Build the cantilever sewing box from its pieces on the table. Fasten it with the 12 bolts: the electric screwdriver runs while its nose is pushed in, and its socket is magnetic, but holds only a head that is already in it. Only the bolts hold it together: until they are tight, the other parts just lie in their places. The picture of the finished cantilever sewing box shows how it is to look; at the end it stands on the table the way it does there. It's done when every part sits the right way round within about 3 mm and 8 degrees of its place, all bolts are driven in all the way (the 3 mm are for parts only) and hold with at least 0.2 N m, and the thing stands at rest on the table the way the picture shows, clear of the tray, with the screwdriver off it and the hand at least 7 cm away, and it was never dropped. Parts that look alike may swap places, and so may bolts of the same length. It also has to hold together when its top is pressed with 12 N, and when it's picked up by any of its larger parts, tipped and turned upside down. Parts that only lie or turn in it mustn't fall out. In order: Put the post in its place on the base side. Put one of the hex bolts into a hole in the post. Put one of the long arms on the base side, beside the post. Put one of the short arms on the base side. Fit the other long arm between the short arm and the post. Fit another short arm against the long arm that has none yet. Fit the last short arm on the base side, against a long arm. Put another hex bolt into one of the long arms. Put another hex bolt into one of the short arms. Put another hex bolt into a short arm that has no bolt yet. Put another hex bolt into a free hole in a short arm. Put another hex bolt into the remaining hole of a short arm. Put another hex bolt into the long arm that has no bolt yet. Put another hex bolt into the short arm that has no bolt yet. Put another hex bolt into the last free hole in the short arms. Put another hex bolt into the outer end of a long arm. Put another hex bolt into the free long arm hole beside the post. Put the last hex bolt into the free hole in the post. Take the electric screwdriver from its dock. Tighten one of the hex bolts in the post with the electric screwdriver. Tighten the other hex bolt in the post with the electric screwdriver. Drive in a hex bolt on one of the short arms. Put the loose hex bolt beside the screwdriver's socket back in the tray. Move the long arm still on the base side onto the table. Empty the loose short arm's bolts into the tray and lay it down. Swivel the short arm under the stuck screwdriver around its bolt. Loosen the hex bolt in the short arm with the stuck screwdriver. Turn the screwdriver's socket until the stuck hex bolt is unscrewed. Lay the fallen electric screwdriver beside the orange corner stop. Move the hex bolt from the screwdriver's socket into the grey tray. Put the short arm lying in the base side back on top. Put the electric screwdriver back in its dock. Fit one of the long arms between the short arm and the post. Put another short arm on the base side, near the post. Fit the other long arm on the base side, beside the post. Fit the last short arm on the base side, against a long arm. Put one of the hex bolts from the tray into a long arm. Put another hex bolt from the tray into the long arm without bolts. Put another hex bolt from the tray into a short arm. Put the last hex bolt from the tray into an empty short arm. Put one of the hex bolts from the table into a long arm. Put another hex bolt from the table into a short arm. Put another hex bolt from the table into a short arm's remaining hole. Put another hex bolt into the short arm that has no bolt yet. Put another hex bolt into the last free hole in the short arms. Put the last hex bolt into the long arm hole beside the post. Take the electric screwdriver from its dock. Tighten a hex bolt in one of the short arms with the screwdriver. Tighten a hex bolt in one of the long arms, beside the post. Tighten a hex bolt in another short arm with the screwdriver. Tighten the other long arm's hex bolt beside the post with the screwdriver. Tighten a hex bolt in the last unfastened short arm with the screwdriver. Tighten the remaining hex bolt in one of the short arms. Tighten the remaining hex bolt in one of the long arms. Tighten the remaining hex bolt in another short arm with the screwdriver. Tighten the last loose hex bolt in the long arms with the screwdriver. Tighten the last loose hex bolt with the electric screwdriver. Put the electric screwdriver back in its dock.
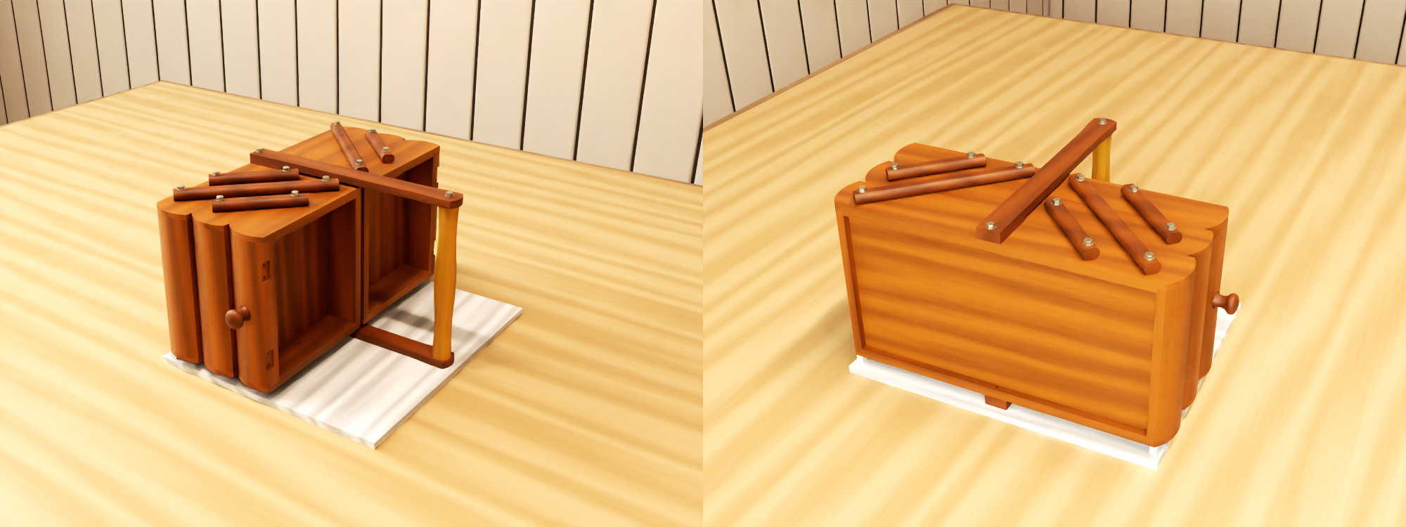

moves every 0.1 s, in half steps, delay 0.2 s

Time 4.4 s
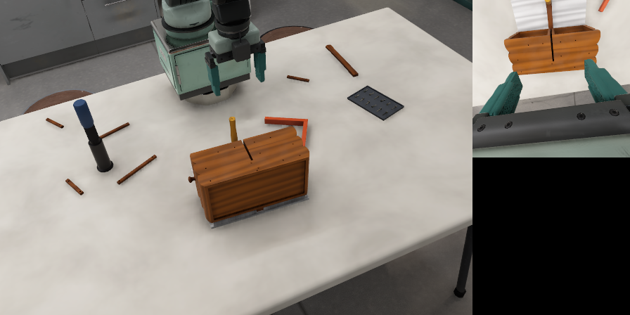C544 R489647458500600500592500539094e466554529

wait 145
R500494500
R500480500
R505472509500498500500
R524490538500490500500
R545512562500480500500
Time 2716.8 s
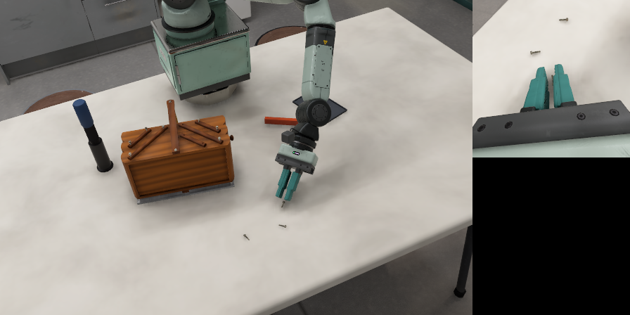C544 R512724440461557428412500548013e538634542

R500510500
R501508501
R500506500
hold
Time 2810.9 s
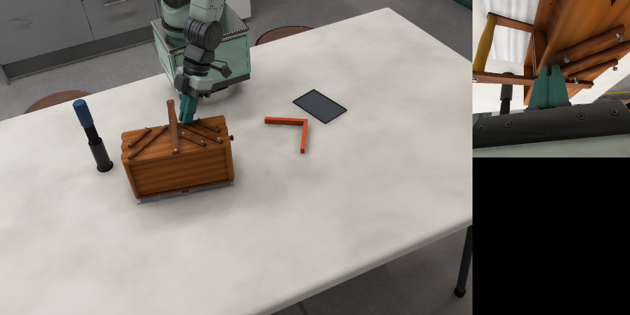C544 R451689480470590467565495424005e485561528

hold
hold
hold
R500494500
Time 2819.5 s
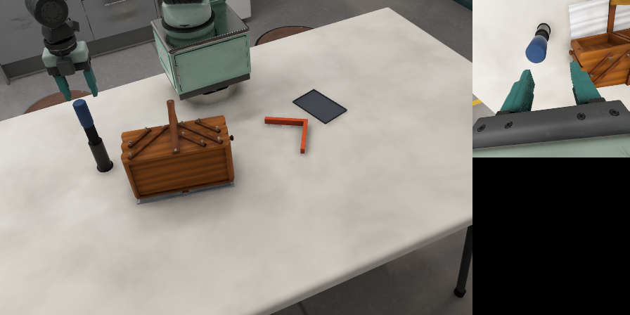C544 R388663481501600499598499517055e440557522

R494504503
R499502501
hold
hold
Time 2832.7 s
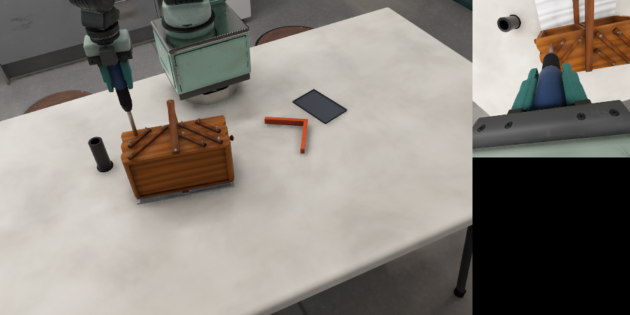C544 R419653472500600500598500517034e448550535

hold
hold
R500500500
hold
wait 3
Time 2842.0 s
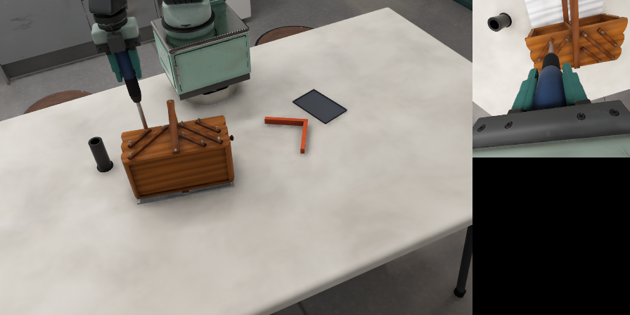C544 R425649476504600495598497517034e447547544

R500500503
hold
hold
hold
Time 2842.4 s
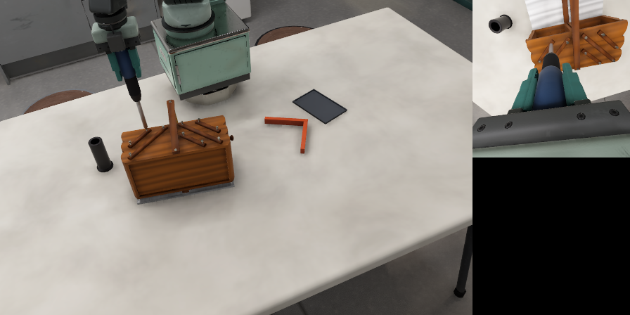C544 R425649477504600495598497517034e447547544

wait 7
R499498501497500500500
R500498503
hold
hold
hold
hold
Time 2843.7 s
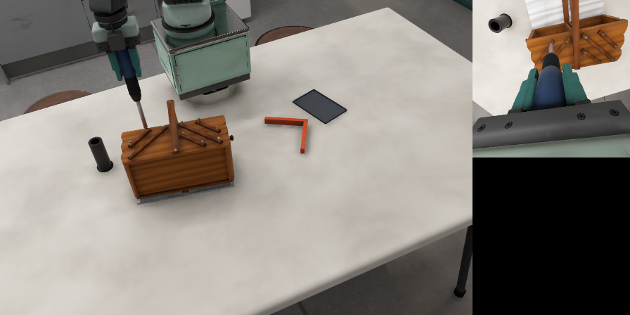C544 R425649477504600493598498517034e447547545

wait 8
R500500500
hold
R500500500
R500500500
R500500500499494501500
R500500500499480501500
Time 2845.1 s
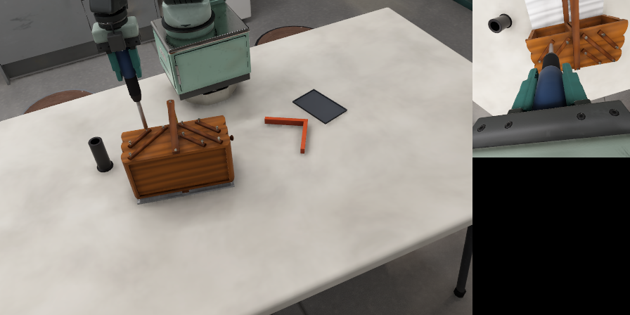C544 R425649477504600493598498517034e447547545

R499498501499466501500
R499498501499462501500
R500498500499462501500
R499498499499462501500
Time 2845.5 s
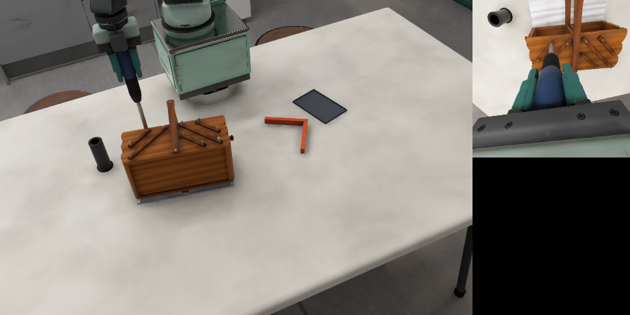C544 R425650477504600493594499535034e447547545

R499498499499474501500
R501498499500506500500
R503498500501528499500
R500498500501536499500
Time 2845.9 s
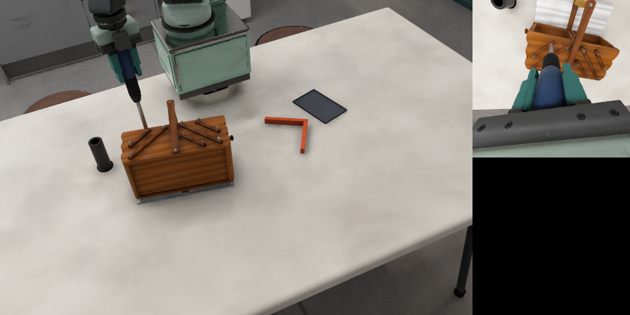C544 R425650477504600493585500553034e446547545

R500500500501538499500
R500500500500538497500
R500498500500532497500
R500498500500518500500
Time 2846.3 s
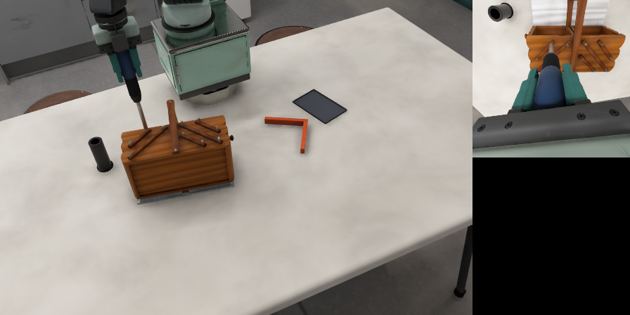C544 R425650477504600493595499532034e447547545

R500498500500506500500
hold
hold
hold
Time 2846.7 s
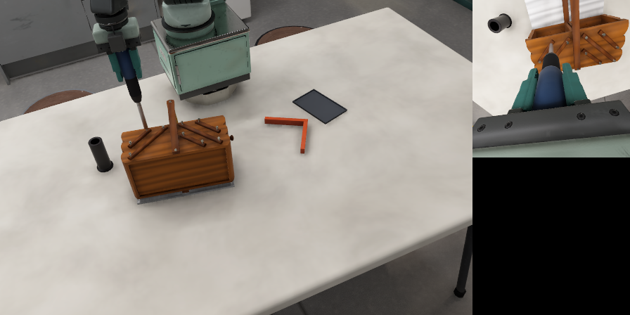C544 R425650477504600493598498517034e447547545

hold
hold
hold
hold
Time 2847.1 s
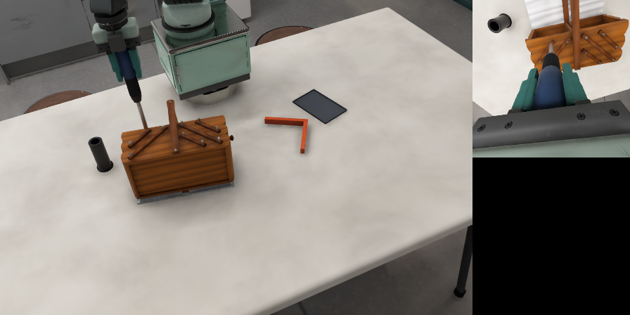C544 R425650477504600493598498517034e447547545

R503498494501500501500
R506498489507500504500
R507500488510500505500
R507500488508500503500
R506500492
R502500496501500501500
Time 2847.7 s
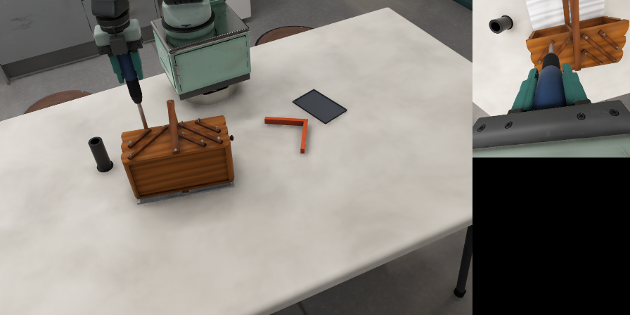C544 R426650475501600498599499517034e448548541

R500500500500500500500
hold
hold
hold
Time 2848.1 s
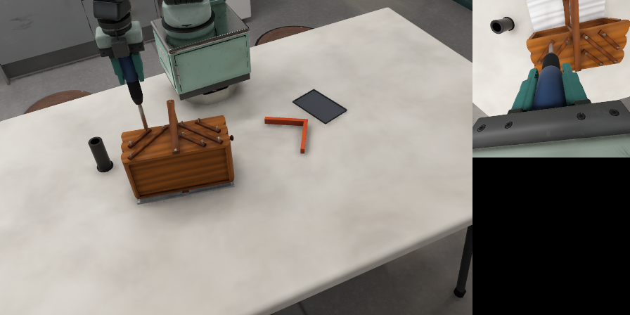C544 R427650474500600500598500517034e448548540

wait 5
R501498501
hold
hold
R500500500
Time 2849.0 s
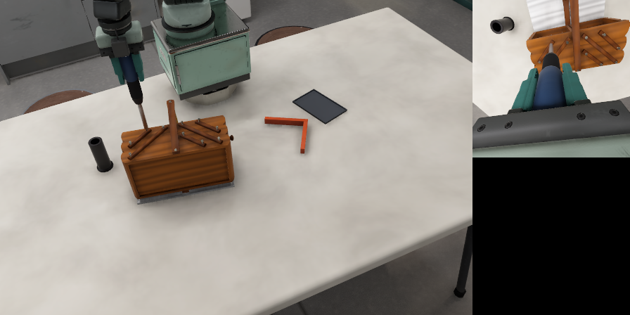C544 R427650474500600500598500517034e448548540

hold
R500504500
R500508500
R501510501
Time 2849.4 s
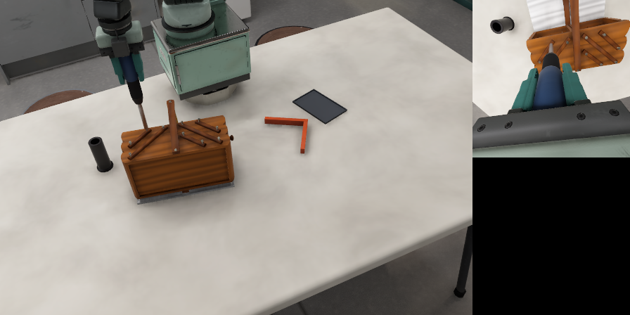C544 R427650474500600500598500517034e448548540

R501510501
hold
R500508500
hold
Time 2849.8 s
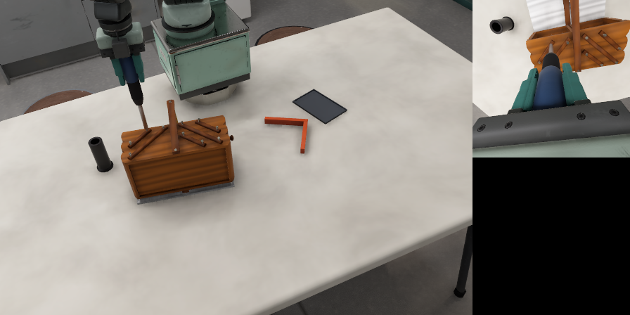C544 R427651474500600499598500517034e448548540

hold
hold
hold
R501508501
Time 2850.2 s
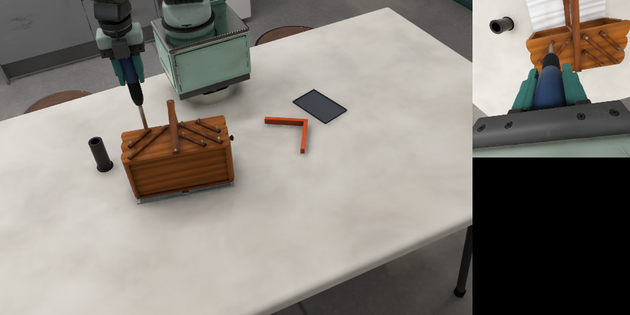C544 R427651474500600500598500517034e448548540

hold
hold
hold
R500508500
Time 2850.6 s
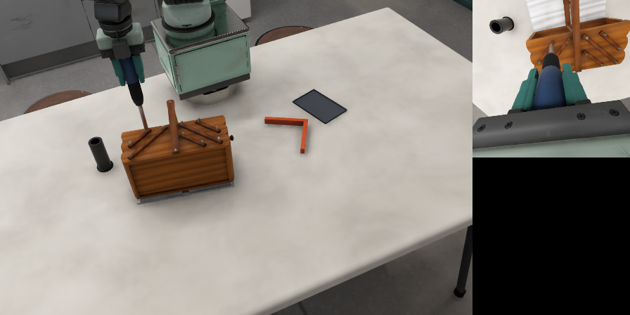C544 R427651474500600499598500517034e448548540

hold
hold
hold
R501508501
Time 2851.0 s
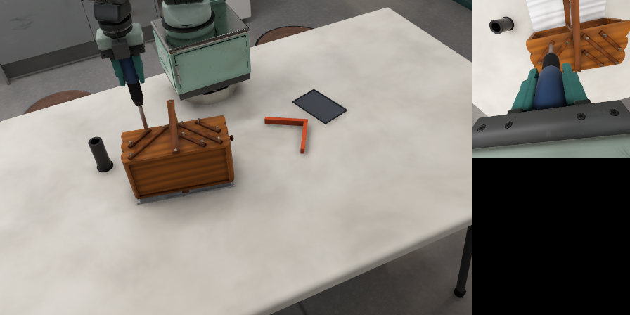C544 R427651474500600500598500517034e448548540

hold
hold
hold
hold
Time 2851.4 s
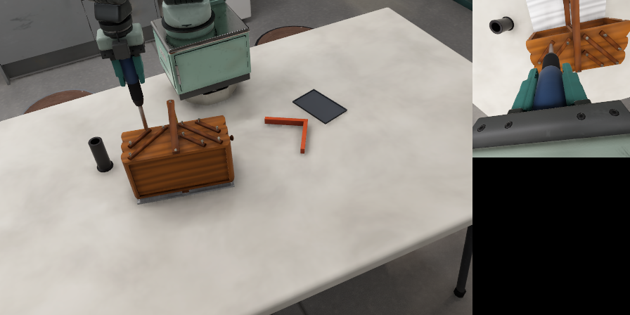C544 R427651474500600500598500517034e448548540

R500508500
hold
hold
R501508501
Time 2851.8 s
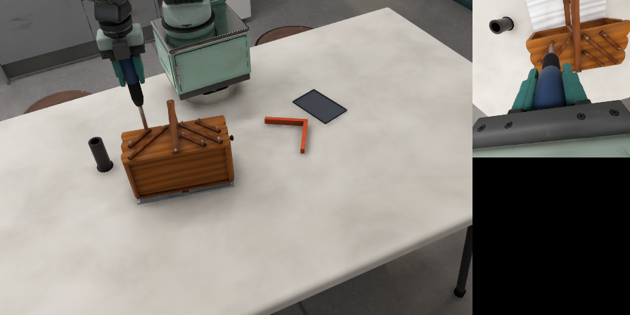C544 R427651474500600500598500517034e448548539

hold
hold
hold
hold
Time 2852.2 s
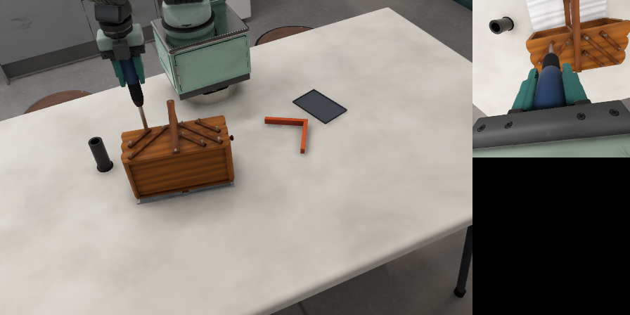C544 R427651474500600500598500517034e448548539

hold
R500508500
hold
hold
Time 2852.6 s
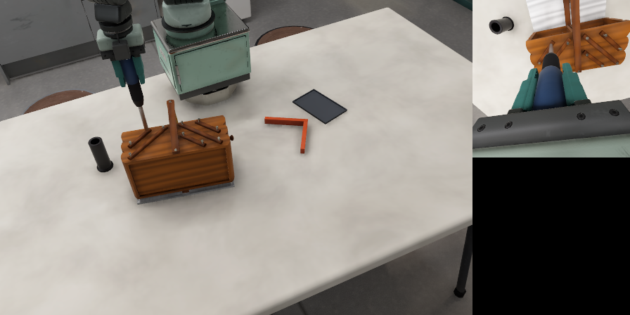C544 R427652474500600500598500517034e448548539

R501508501
hold
hold
hold
